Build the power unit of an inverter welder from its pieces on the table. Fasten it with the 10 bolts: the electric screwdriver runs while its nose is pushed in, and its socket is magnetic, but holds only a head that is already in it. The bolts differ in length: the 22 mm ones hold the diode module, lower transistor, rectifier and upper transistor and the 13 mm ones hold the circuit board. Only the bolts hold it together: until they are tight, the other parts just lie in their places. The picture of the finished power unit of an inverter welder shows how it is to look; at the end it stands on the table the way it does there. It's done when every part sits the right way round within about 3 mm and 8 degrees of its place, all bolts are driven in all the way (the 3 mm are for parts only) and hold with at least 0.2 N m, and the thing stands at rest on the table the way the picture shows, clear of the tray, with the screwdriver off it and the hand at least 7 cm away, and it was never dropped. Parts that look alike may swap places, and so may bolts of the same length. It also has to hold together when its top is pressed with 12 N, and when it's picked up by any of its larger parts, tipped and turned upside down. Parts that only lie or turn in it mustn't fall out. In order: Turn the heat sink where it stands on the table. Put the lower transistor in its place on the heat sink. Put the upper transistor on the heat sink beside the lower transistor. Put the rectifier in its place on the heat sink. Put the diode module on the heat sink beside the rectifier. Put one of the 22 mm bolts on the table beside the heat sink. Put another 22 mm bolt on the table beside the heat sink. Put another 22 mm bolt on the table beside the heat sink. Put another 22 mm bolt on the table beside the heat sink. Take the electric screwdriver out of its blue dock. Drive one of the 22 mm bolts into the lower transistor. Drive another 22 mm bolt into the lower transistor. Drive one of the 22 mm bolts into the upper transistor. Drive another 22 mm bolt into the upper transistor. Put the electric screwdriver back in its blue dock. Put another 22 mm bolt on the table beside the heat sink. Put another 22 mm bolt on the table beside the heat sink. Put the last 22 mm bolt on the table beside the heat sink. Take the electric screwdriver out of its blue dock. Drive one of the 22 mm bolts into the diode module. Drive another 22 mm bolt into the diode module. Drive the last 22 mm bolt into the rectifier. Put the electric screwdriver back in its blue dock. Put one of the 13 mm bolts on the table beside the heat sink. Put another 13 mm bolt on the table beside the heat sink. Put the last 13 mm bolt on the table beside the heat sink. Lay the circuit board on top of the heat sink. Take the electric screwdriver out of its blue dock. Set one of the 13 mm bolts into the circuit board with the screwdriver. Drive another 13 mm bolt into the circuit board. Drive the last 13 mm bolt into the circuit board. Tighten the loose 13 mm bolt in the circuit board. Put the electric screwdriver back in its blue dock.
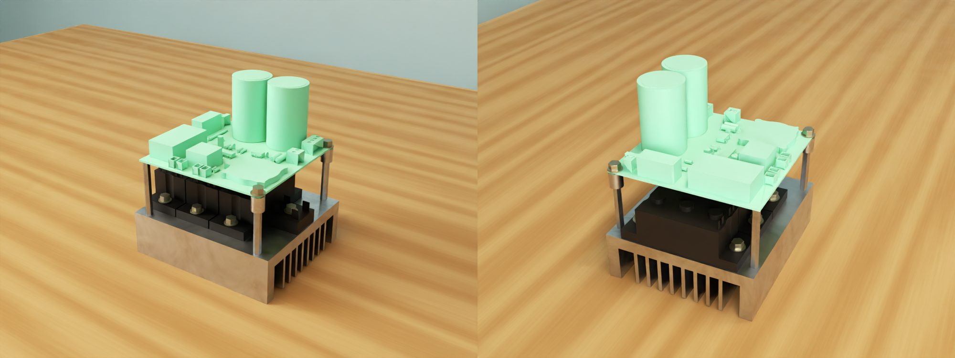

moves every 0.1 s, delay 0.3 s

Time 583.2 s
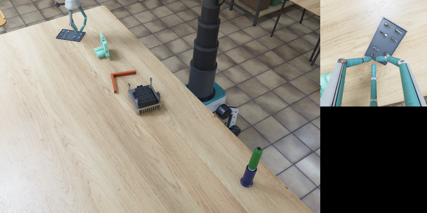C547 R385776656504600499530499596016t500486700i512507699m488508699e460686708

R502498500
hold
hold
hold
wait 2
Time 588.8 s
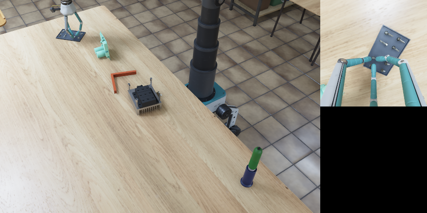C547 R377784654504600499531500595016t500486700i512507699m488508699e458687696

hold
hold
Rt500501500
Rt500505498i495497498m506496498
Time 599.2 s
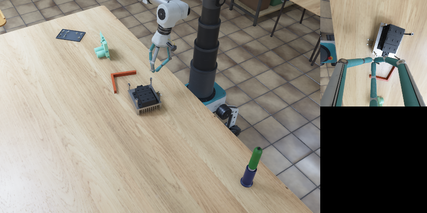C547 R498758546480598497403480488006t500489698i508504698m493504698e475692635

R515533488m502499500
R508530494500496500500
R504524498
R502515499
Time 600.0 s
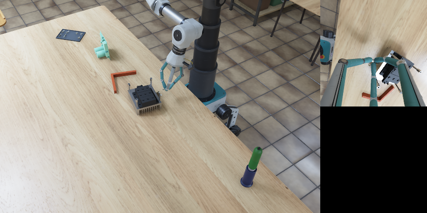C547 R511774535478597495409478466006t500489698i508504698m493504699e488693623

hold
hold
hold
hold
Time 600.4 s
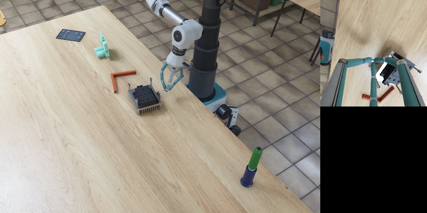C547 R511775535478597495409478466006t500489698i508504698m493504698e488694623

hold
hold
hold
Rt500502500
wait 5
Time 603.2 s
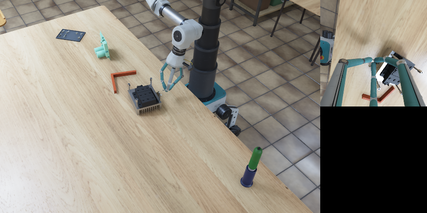C547 R511775535478597495409478466006t500489699i508504698m493504698e488694623

hold
Ri497498499
hold
hold
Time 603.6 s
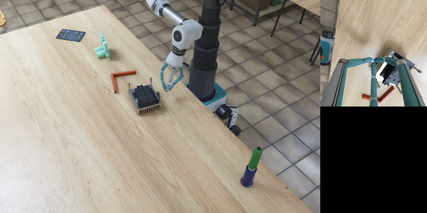C547 R511775535478597495409478466006t500489699i508504698m493504698e488694623

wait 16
Rm502498499
hold
hold
hold
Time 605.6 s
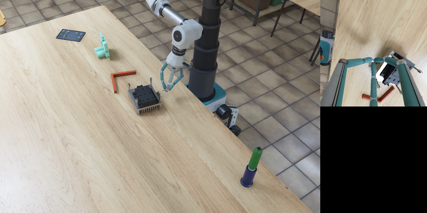C547 R511775535478597495409478466006t500489699i508504698m493504698e488694623

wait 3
Ri497499499
hold
hold
Ri498498499
hold
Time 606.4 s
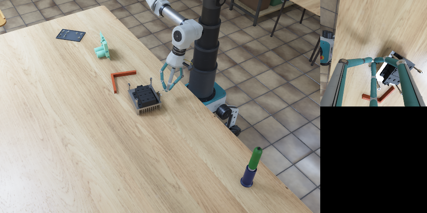C547 R511775535478597495409478466006t500489699i507505698m493504698e488694623

hold
hold
hold
R501500500
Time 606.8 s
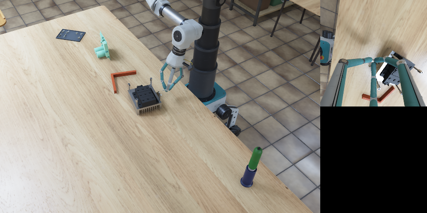C547 R511775535478597495409478466006t500489699i507505698m493504698e488694623

R499504499
R497510498501500501500
R493516497e503500497
R491521495
R490522495
R492521496
R494517498
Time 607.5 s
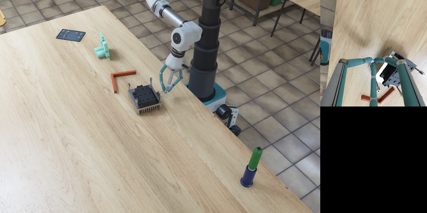C547 R510778534478597496409477466006t500489699i507505698m493504698e489694623

R497513499
R499509500
R500505500
Ri498497499
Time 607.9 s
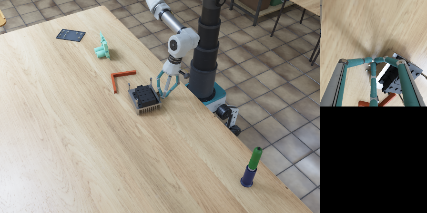C547 R507785533477597496409477466006t500489699i507505698m493504698e491695622

hold
hold
Ri498498499
hold
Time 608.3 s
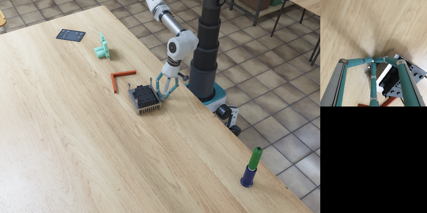C547 R506787533477597496409477466006t500489699i507504698m493504698e491696623

hold
Rt500502499i498499499m501499499
Rt500501500i499500500m501500500
Rt500499500i501500500m499500500
Rt500498500i502500500m499501500
Rt500497500i502501500m498501500
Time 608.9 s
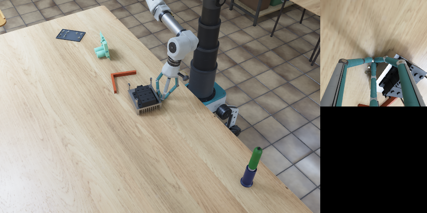C547 R506787533477597496409477466006t500489699i507505698m493504698e491696623

Rt500497500i503501500m497501500
Rt500494500i505503500m494503500
Rt500492501i505503501m495503501
Rt500492502m496502501
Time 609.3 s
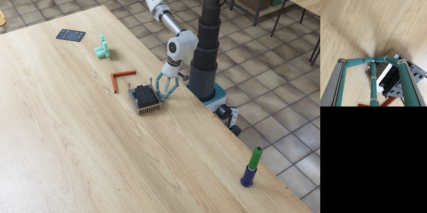C547 R506787533477597496409477466010t500488698i510506699m491506698e491696623

Rt500493502i502501501m498501501
hold
Rt500494502
Rt500494502
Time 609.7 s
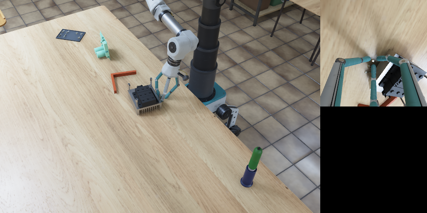C547 R506787533477597495409477466021t500483699i515508699m485508699e491696623

hold
Rt500493502
hold
hold
hold
hold
Rt500493502
hold
hold
R502502501
hold
Rt500493502
hold
hold
hold
hold
hold
Rt500492502
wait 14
Rt500491502
hold
hold
hold
Rt500492502
hold
hold
hold
hold
hold
hold
hold
hold
Rt500493502
hold
R502500501
R503496501
R503489501
R503479501e492492499
R503467501t500503499
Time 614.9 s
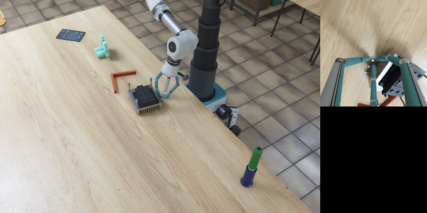C547 R506787533477597495409477466024t500480700i515509700m485509700e491696623

R502457502t500507498
R499450503501499500500
R494449506t500504499e479482501
R484454511502497499500
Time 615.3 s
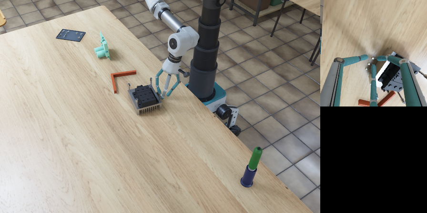C547 R507781533477597495409477466027t500475701i515509700m485509700e489694623

R474463518502495499500
R464473524503492499500
R455482530503491499500
R449489534503490498500e461486538
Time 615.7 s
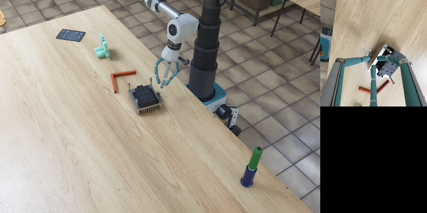C547 R505765535478597496409478465023t500482699i515509700m485509700e482689624

R446492537503489498500
R445493537503489498500
R445493537504489498500t500501500
R445493537504489498500
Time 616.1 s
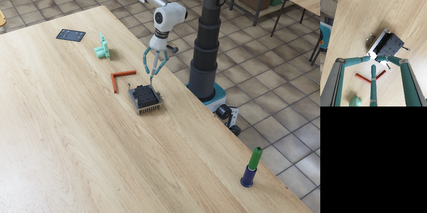C547 R491758544480598496413480455023t500482699i515509700m485509700e470685634

R445493537504489498500e473481543
R445493538503489498500
R445492537503489498500t500501500i497499499m502499499
R445493538503489498500t500505498i492496497m508496497
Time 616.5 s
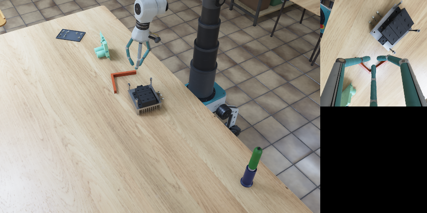C547 R472756557483598497419484444022t500483699i515509700m485509700e459680649

R445493537503489498500t500510497i487493495m513493495
R445494537503488498500t500513496i484491494m516491494e486481538
R445494537502488498500t500496502i507503503m494503503
R444494537502489498500
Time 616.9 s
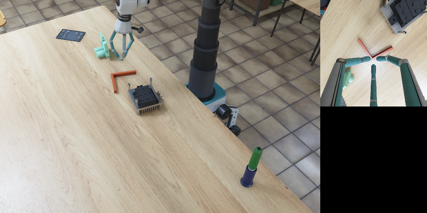C547 R454754570485599499427488433016t500485699i512507698m488507698e451674664

R444496538502489498500i507505503m493505503
R444496537502489498500t500499501
R445497537502489498500e495485523
R445497537502488498500
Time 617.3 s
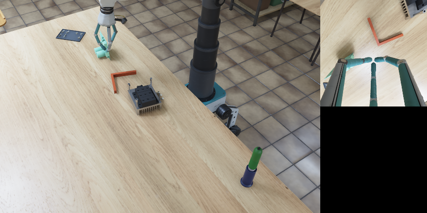C547 R435753583488599499436492423013t500486699i511506699m489506699e447668676

R445498538502488498500
R445497537502488498500
R446497537502489498500
R447497536501489498500
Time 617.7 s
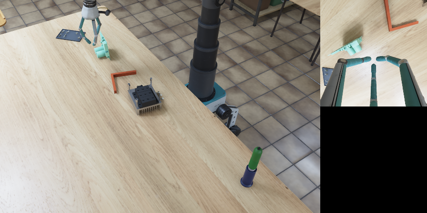C547 R416752596491600500447496416017t500485700i513508699m488507699e446664684

R451498533501490499500
R458498528501491499500e498493495
R468498522501493499500
R478497515501495500500
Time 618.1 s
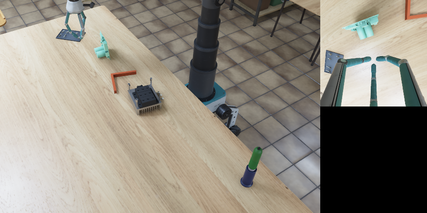C547 R398752609495600501458499409017t500485700i513508699m488507699e445661687

R487498509
hold
hold
R500498500
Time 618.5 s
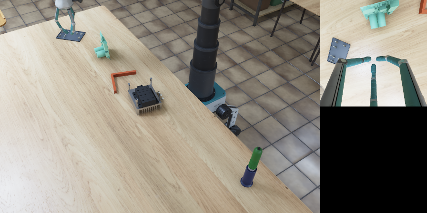C547 R385752618496600502467500406017t500485700i513508699m488507699e444659686

R501498500500500500500
hold
hold
hold
B500496500
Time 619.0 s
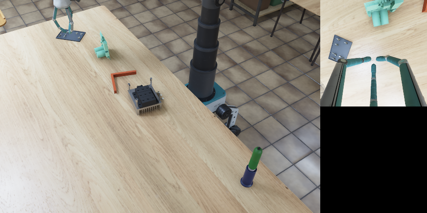C547 R383751619496600502468500405017t500485700i513508699m488507699e444659686

B500486500
B500473500
B500460501
B501450501
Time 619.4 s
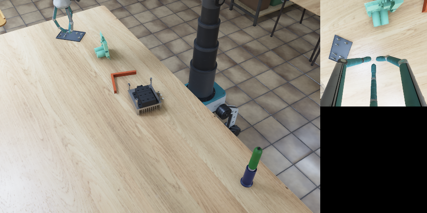C547 R383751619496600502468501405017t500485700i513508699m488507699e444659686

B501445500
B500444500
B500446501
B501452501
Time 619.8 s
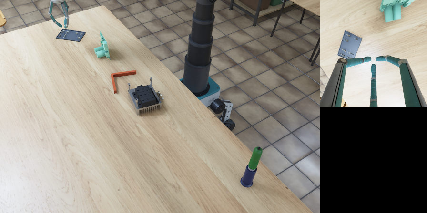C547 R373751634496600502468501405017t500485700i513508699m488508699e436659700

B500460500
B500469500
B500479500
hold
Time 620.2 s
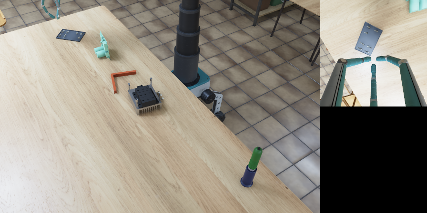C547 R359752656497600501468500405017t500485700i513508699m488508699e422659719

hold
hold
hold
hold
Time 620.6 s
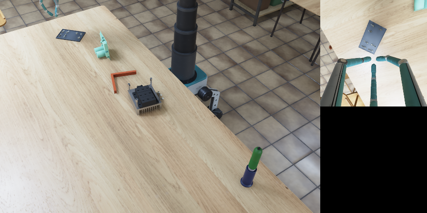C547 R357751659496600502468501405017t500485700i513508699m488508699e417658726

hold
hold
hold
hold
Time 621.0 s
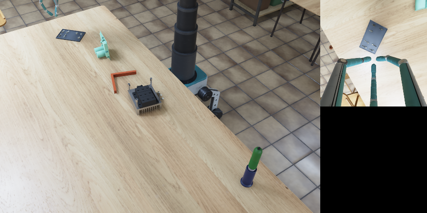C547 R356751660496600502468500405017t500485700i513508699m488508699e417659727

hold
hold
hold
hold
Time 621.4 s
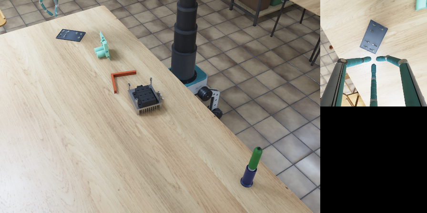C547 R356751660496600502468500405017t500485700i513508699m488508699e417659727

hold
R501502501
R501507500
R502516500
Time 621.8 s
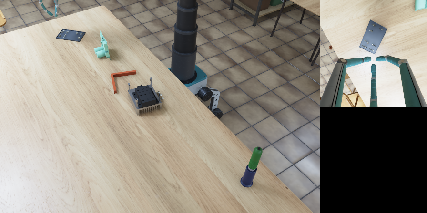C547 R356751660496600502468500405017t500485700i513508699m488508699e417659727

R501525500
R501535501
R501542501500500500500
R501542501
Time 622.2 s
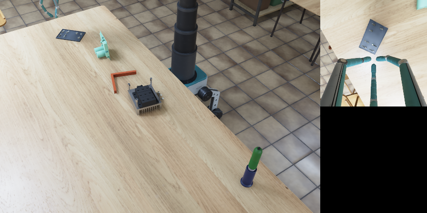C547 R356755660496600502468500405017t500485700i513508699m488508699e417660726

R501539500500500500500
R501530500
R502521500
R502512500
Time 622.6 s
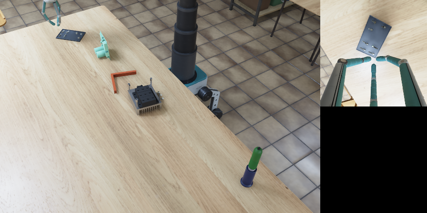C547 R356768660497600502468501405017t500485700i513508699m488508699e419666722

R502505500
hold
hold
hold
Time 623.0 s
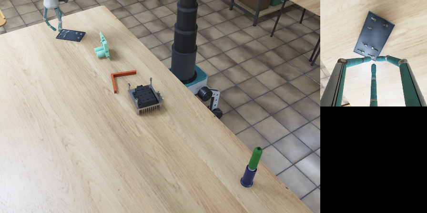C547 R356776660497600502468501405017t500485700i513508699m488508699e421671718

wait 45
R504499501
R508502503500499500500
R514507506e500501510
R520513509500498500500
R523516510500498500500
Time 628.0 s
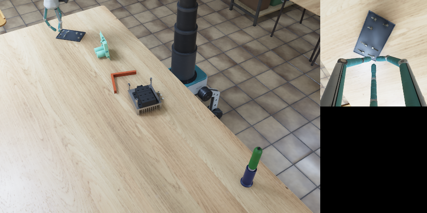C547 R356776660497600502468501405017t500485700i513508699m488508699e421671718

R519518509
R513517506500499500500
R507515503
R504512501
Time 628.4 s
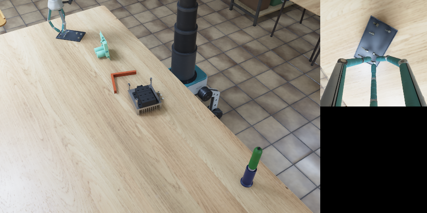C547 R361780663497600502470501405017t500485700i513508699m488508699e421672723

R502507500
R501504500
hold
hold
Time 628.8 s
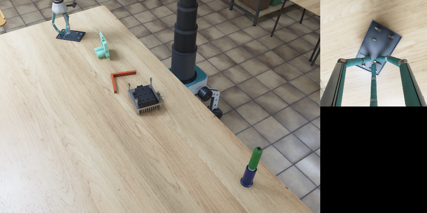C547 R364786664497600502471501404017t500485700i513508699m488508699e423674725

Ri500499500
hold
hold
Rt500502499
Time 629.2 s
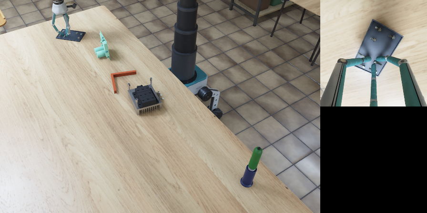C547 R364787664497600502471501404017t500485700i513508699m488508699e423675724

R502500500t500503499i497498499m503498499
Rt500505498i494497498m506496498
Rt500504499
hold
R501498500
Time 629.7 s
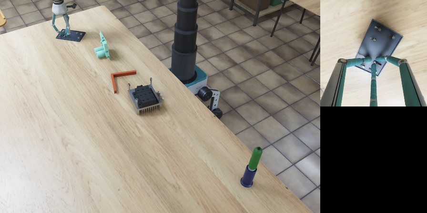C547 R364787664497600502471501404013t500488699i512506699m489507699e423675724

Rt500501500i497498499
hold
R502498499
Ri496500499
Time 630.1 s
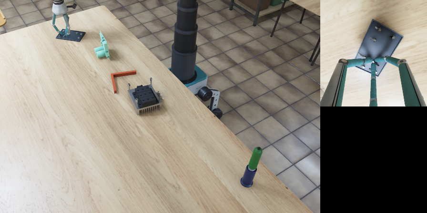C547 R364787664497600502471501404008t500490698i510505698m491505698e423675724

hold
hold
Ri497499499
hold
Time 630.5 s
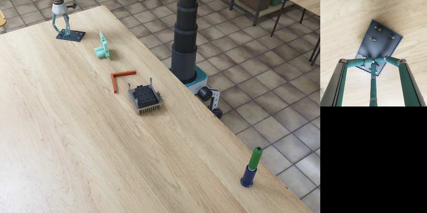C547 R364787664497600502471501404008t500490698i509505698m491505698e423675724

hold
hold
hold
Ri497498499
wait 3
Ri497499499
hold
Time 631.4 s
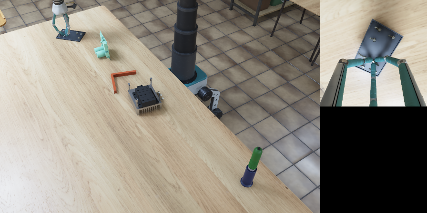C547 R364787664497600502471501404008t500490698i509505698m491505698e423675724

hold
Rt500502499
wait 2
Rt500501500
Ri497500499
hold
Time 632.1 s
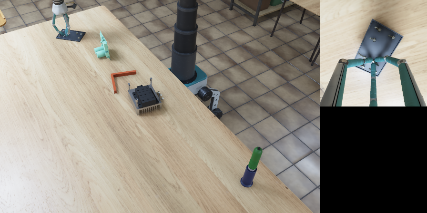C547 R364787664497600502471501404007t500491698i509505698m491505698e423675724

hold
hold
hold
hold
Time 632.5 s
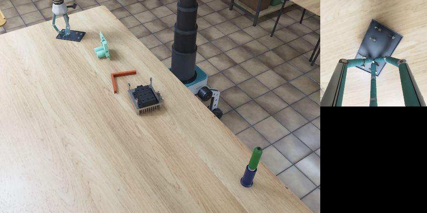C547 R364787664497600502471501404008t500491698i509505698m491505698e423675724

R501498500
R501496500
R501493500
R502487500
R502482502500501500500
R503476506500502501500
R504472514499505501500
R505469523499508502500
